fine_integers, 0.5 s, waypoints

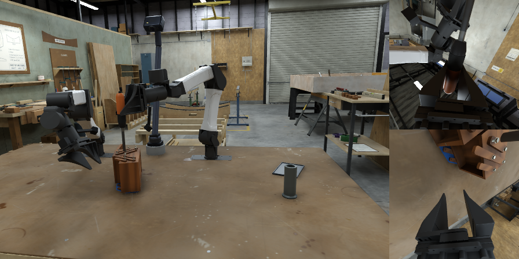R 499 -58 113, 9 51 -86, -6 86 50, 40. L 420 20 278, 79 -61 -8, 62 79 0, 29. Camera 1331 450 419, -96 -17 -21, -17 99 -3
49920,-5836,11304,-514,29278,7995,4025,41951,2050,27823,5424,15809,-5063,2936

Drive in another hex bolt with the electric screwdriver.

49918,-5832,11307,-515,29262,8011,4025,42021,2017,27227,5569,15928,-4967,1936
